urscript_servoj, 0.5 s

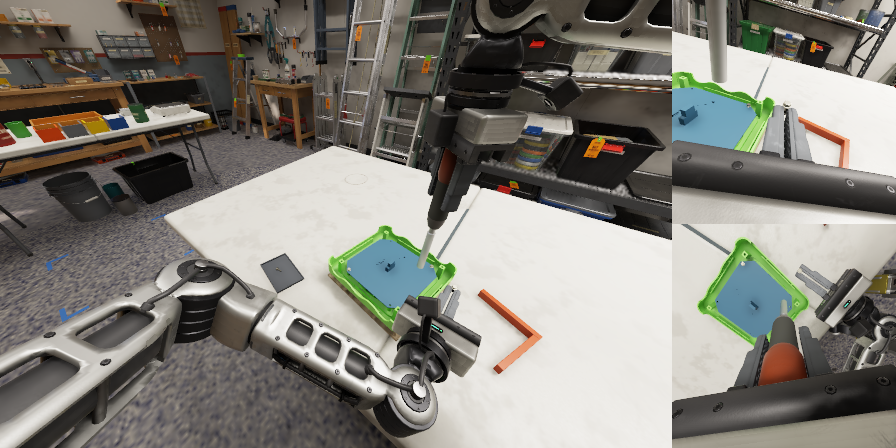R joints 128 47 -105 106 118 -96 147, 395 -196 313, 0 0 -100, -100 0 0, 35. L joints 67 -9 -114 101 -24 -72 -78, 345 -243 129, 70 -70 -12, -71 -71 0, 3. Torso joints 358. Base. Head -6 38. Camera 126 -9 484, 78 -8 -62, -10 -99 0
servoj([2.2388, 0.8176, -1.8356, 1.8475, 2.0609, -1.6739, 2.5641]) # right
rq_move(175) # right
servoj([1.1667, -0.1590, -1.9828, 1.7653, -0.4167, -1.2585, -1.3635]) # left
rq_move(248) # left
set_torso([0.358])
set_base([0.000, 0.000, 0.0000])
set_head([-0.1035, 0.6640])

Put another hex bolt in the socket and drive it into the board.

servoj([2.3201, 1.0338, -1.8065, 1.9795, 2.0843, -1.8020, 2.5296]) # right
rq_move(254) # right
servoj([1.1671, -0.1575, -1.9826, 1.7689, -0.4146, -1.2587, -1.3645]) # left
rq_move(243) # left
set_base([0.000, 0.000, -0.0003])
set_head([-0.1052, 0.6639])
